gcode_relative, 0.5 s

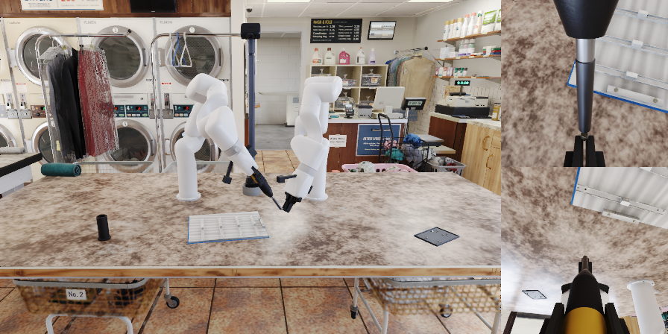R 495 20 243, -24 57 -79, -91 -41 -1, 36. L 439 144 106, 22 -47 -85, -91 -42 0, 2. Camera 1715 -6 627, -96 0 -27, 0 100 0

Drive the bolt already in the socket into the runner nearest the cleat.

T1 G91 G1 X2.1 Y-6.0 Z6.6 A1.0 B-2.0 C3.2 S1.1
T2 G91 G1 X0.0 Y0.0 Z0.0 A0.0 B0.0 C0.0 S0.0
